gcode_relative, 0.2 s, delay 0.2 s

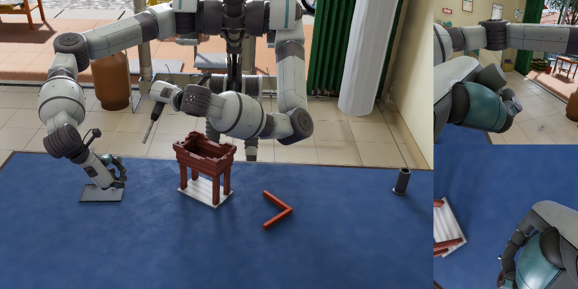R 695 -336 906, -82 35 -46, 56 28 -78, 0, tips 25 50 133, 28 66 134, 9 56 79. L 507 -211 1080, -73 -11 -67, 13 95 -30, 0, tips 48 -80 126, 30 -52 81, 8 -50 81. Base. Camera 1868 71 1803, -83 -7 -55, -8 100 0

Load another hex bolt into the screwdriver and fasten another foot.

T1 G91 G1 X3.1 Y6.8 Z5.8 A5.8 B-1.9 C3.5 S0.0
